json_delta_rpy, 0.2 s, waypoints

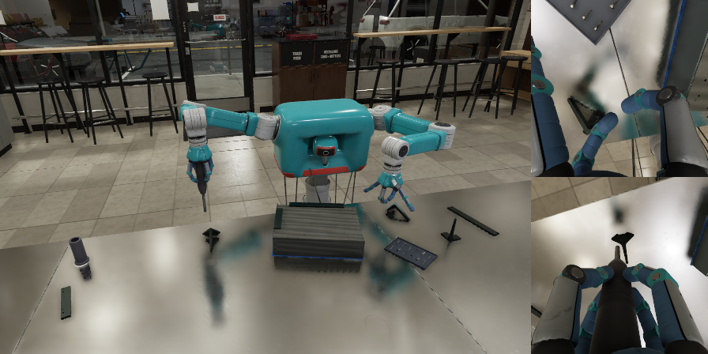R 388 -551 252, 0 1 -100, 85 52 0, 24, tips 0 -18 122, 15 0 123, 0 20 122, -23 0 122. L 487 112 129, 0 0 -100, 52 -86 0, 10, tips 0 12 111, 96 0 109, 0 -12 111, -94 0 110. Base. Camera 1501 -489 793, -88 13 -45, 16 99 -3

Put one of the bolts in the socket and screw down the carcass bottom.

{"right": {"position": {"x": -0.3, "y": 0.2, "z": 1.2}, "grip": 0.08, "thumb": {"thumb_x": 1.0, "thumb_y": 24.7, "thumb_z": -15.7}, "index": {"index_x": -26.0, "index_y": 5.0, "index_z": -17.0}, "middle": {"middle_x": 1.0, "middle_y": -38.0, "middle_z": -30.0}, "ring": {"ring_x": 39.0, "ring_y": 4.0, "ring_z": -30.0}}, "left": {"position": {"x": 0.4, "y": 0.0, "z": 0.3}, "rotation": {"roll": 0.0, "pitch": 0.1, "yaw": 0.0}, "thumb": {"thumb_x": 0.0, "thumb_y": 0.2, "thumb_z": 0.0}, "index": {"index_x": 0.4, "index_y": 0.0, "index_z": -0.2}, "middle": {"middle_x": 0.0, "middle_y": -0.2, "middle_z": 0.2}, "ring": {"ring_x": -2.9, "ring_y": 0.0, "ring_z": -2.9}}, "base": {"forward": 12.9, "left": 0.0, "turn_left": 0.0}}
